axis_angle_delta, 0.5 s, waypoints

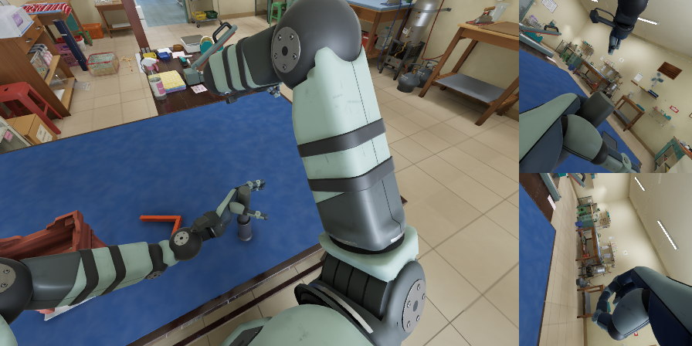R 524 -498 1081, -15 -60 -78, 59 -69 42, 0, tips 15 33 90, 17 41 91, 5 37 57, -8 35 50. L 329 -254 958, -62 -79 3, -79 62 -2, 81, tips 13 11 103, 18 -89 104, 3 -90 105, -10 -90 102. Base. Head -41 48. Camera 114 -54 1380, 50 -44 -74, -66 -75 0

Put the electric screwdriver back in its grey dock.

right position: 0.0 0.0 0.0; gripper: 0.0; thumb: 0.1 0.2 -0.1; index: 0.0 -0.2 -0.1; middle: 0.0 0.0 0.0; ring: 0.0 0.0 0.0
left position: 3.7 5.2 -0.2; rotation: -0.16 0.11 0.98 0.1; thumb: 0.1 0.0 0.0; index: 0.0 0.1 0.0; middle: 0.0 0.0 0.0; ring: 0.0 0.0 0.0
base: 0.0 0.0 0.0
head: 0.2 0.0
